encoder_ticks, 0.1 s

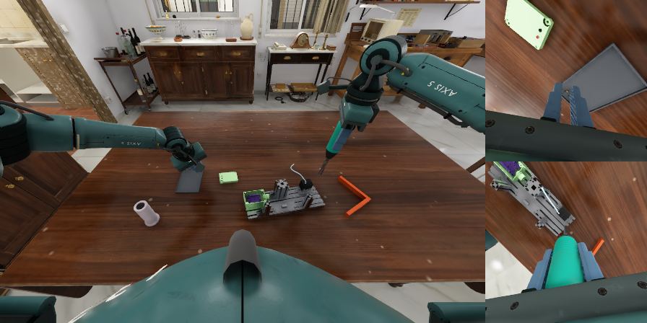R joints 90 52 -76 96 -88 103 -25, 478 -271 268, 0 1 -100, 94 -35 0, 36. L joints 95 35 -123 89 -100 44 -88, 559 179 68, 32 -11 -94, -47 84 -26, 14. Torso joints 384. Base. Head 0 45. Camera 110 0 554, 71 0 -71, 0 -100 0
3073,2641,1180,3144,1046,3223,1766,36,3127,2449,653,3060,909,2553,1047,14,384,0,0,2048,2048,2561

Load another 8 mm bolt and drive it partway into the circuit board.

3081,2638,1184,3141,1051,3232,1766,0,3145,2466,620,3034,920,2514,780,9,379,0,0,2048,2048,2561
